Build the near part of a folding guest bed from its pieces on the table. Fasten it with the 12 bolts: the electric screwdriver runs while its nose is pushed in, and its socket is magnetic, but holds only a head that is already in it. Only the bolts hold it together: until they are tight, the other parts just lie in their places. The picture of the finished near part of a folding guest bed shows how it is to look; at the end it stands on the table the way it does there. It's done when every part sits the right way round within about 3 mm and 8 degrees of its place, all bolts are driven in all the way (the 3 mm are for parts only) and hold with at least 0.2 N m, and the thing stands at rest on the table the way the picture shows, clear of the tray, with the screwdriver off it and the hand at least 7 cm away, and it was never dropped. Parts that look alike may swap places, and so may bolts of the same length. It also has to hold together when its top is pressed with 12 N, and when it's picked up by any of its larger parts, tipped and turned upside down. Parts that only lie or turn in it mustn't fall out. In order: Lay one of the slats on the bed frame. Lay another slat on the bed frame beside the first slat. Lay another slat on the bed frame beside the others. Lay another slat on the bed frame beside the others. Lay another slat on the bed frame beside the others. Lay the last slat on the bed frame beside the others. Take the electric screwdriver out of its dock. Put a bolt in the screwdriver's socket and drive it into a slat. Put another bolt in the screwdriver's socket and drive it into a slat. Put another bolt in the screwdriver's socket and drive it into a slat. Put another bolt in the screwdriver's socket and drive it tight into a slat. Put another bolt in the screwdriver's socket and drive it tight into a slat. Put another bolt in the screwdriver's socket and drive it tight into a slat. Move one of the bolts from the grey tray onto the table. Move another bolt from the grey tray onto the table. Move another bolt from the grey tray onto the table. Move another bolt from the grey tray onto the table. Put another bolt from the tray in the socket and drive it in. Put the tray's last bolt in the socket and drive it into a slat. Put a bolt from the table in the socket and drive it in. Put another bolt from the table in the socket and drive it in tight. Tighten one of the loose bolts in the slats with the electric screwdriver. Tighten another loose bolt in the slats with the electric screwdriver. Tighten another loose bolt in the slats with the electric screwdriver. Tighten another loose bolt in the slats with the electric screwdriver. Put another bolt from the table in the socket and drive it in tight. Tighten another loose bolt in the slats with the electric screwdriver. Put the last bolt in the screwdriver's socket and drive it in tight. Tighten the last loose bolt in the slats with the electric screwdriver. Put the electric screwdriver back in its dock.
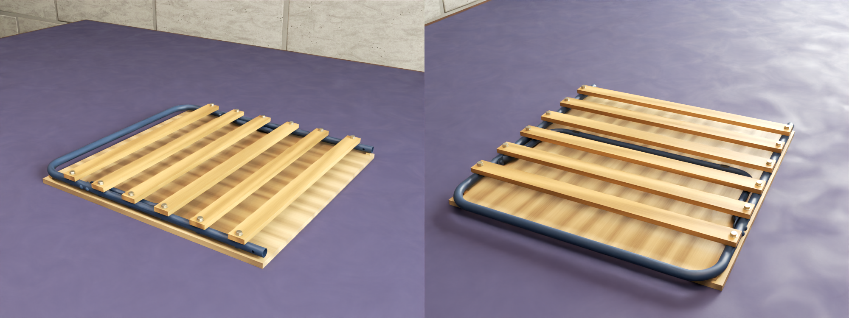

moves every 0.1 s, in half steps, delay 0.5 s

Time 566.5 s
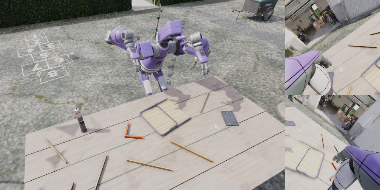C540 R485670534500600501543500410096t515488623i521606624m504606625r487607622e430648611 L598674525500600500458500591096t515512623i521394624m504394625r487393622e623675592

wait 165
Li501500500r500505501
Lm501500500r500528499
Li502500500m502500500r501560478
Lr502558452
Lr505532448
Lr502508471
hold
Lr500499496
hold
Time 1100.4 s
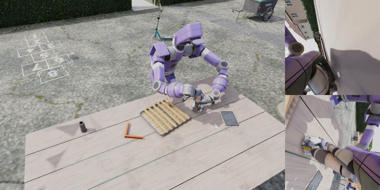C540 R610724495574562475516520597000t570593579i521542589m505540576r487543550e531718531 L603764506458546421588500453000t518459606i519447608m507455563r490457556e673708590

R498490496
R496484497i500497493
R498478496
R500474496
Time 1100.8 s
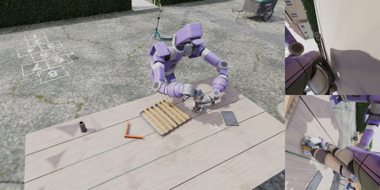C540 R610724495574562475516520597000t570593579i521542589m505540576r487543550e531718531 L603764506458546421588500453000t518459606i519447608m507455563r490457556e673708590

R504476494 L500504500t500497498
R506480493
R506486495 Lt500496498i500505498
R504492498
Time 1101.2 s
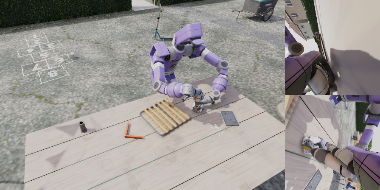C540 R610722494575561474517520597000t570593579i521542589m505540576r487543550e531717531 L603764506458546421588500453000t518459606i519446608m507455563r490457556e673708590

hold
Li501505497
hold
hold
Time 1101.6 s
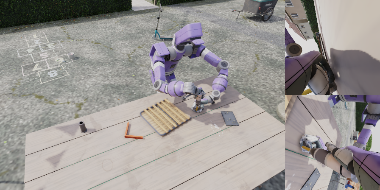C540 R611717493575561474517520597000t570593579i521542589m505540576r487543550e533714530 L603764506458546421588500453000t518458605i519447607m507455563r490457556e672708590

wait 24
R496494495 L502498504i501504498
R490486487 L506488513t500499499i500501499m500501505r500502504
R483476479 L511474523500502500500t500505501i500495500m500501509r500502507
R477466475 L517462532t500507501i499493500m499500507r500501507
R471458472497502504500 L523452535502502499500i499495501m500500503r500501506
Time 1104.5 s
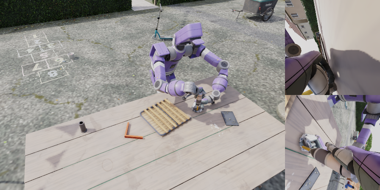C540 R611717493575561474517520597000t570593579i521542589m505540576r487543550e533714530 L603764506458546421588500453000t518458606i519447608m507455563r490457556e673708590

R462454467495506504500 L532444536505502497500t500505500i499496500m500500502
R452456463494508505500 L546440536512504492500m500500502
R441464459493512508500 L560444538517508490500m500500502
R431472453491514509500 L574450540521510488500m500500502
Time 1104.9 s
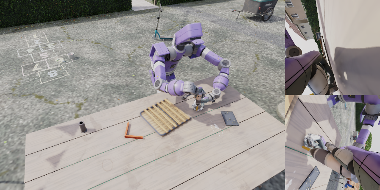C540 R608713489575561475517520597000t570593579i521542589m505540576r487543550e533709528 L605760510458546422588500452000t518462606i519443608m507456571r490459562e677704594

R427486448489514510500 L583462545522510485500
R426500447488516512500 L589472546525510482500
R426510447488516512500 L591480547526512481500e506446522
R432520450489516510500 L589488546525512482500
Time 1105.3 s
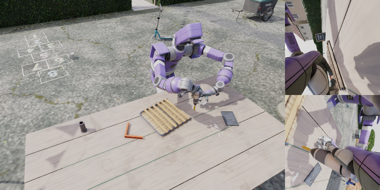C540 R598704481571562468522525595000t570593579i521542589m505540576r487543550e530702527 L615748518458553427587499450004t518467606i518439608m506456573r490460566e684690600

R436532455491514509500 L591490547525512482500
R448542465494510510500 L588496551526510481500e505486515
R463538473494508507500e479516501 L590494550525510479500
R477530484498506505500 L593496551525512477500e506500513
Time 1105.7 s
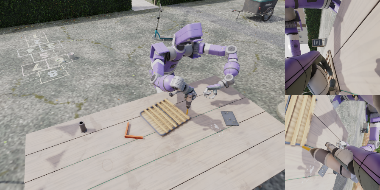C540 R582704469563564455529534589000t570593579i521542589m505540576r487543550e524697527 L633742528460569440582498444004t518467606i518439608m507456574r490460566e687679607

R491510495 L594494548523512478500
R498504501 L592502549523510478500e503504505
Re498504501 L593502551522510476500
L591502552524512475500
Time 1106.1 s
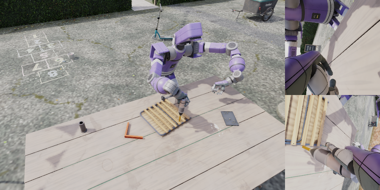C540 R571712460556564447534540585000t570593579i521542589m505540576r487543550e518699527 L652742539467583456578497437004t518467606i518439608m507456574r490460566e689674611

L589500548521512474500
R501498502500500500500 L590506550521512474500
L590506550521510474500
L592506549521510474500
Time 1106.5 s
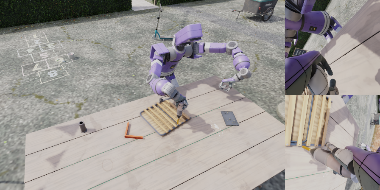C540 R569715460554564446535541584000t570593579i521542589m505540576r487543550e517700527 L672742550478593471572496431004t518467606i518439608m507456574r490460566e690674613

L589506548518510474500
L590508550518512474500
L590508550518512472500
L589508548518512472500e505512502
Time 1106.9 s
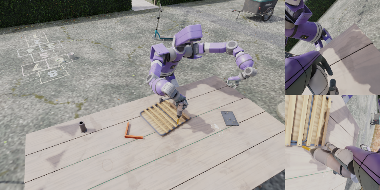C540 R569714459555564446535541584000t570593579i521542589m505540576r487543550e517699527 L692742561493599487565494424004t518467606i518439608m507456574r490460566e690674613

Re504496505 L585508548517510474500
L576510544515510475500
L565512538512508479500e505518506
Re500498500 L545504525508506485500
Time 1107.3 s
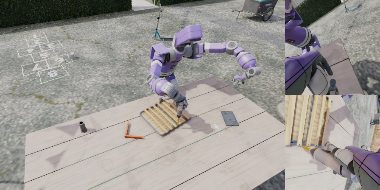C540 R569714459555564446535541584000t570593579i521542589m505540576r487543550e517699527 L711744572511599499558493419004t518467606i518439608m507456574r490460566e690674613

L519502513
L505498502
hold
hold
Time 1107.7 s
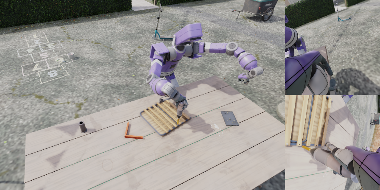C540 R569714459555563446535541584000t570593579i521542589m505540576r487543550e517700527 L728745581527596507551492414004t518467606i518439608m507456574r490460566e691677614

hold
R499498503
hold
hold
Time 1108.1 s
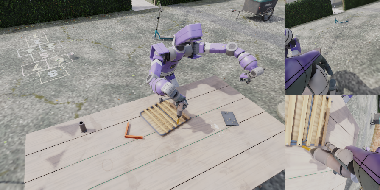C540 R569714459555564446535541584000t570593579i521542589m505540576r487543550e517699527 L731746583530595509550492414004t518467606i518439608m507456574r490460566e691678614

hold
hold
hold
hold
hold
L501500502
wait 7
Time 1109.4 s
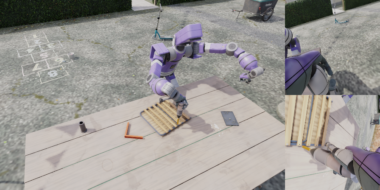C540 R569714460555564446535541584000t570593579i521542589m505540576r487543550e517699527 L731746583530595509550492414004t518467606i518439608m507456574r490460566e691678614

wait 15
R498500501
R494502501
R489506501
R489506501
R492506502
hold
hold
hold
hold
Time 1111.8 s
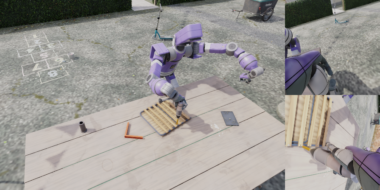C540 R568715459555564446535541584000t570593579i521542589m505540576r487543550e516700528 L731746583530595509550492414004t518467606i518439608m507456574r490460566e691678614

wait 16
R498500501
R499502503
R499502503
R501502502
hold
R500500500
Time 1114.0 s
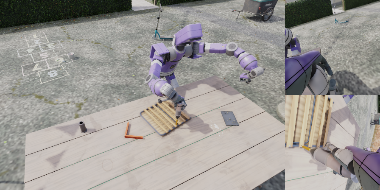C540 R567716460555564446535541584000t570593579i521542589m505540576r487543550e515701528 L731746583530595509550492414004t518467606i518439608m507456574r490460566e691678614

hold
hold
R501500502
hold
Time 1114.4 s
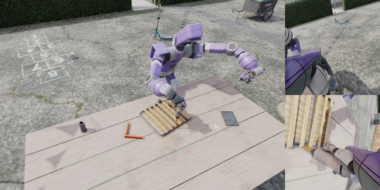C540 R567717460555564446535541584000t570593579i521542589m505540576r487543550e515701528 L731746583530595509550492414004t518467606i518439608m507456574r490460566e691678614

R498500501
R498500501
hold
R499500503
R499502503
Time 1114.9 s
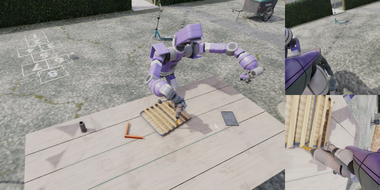C540 R567717460555564446535541584000t570593579i521542589m505540576r487543550e515701528 L731746583530595509550492414004t518467606i518439608m507456574r490460566e691678614

hold
R498500501
R498500501
hold
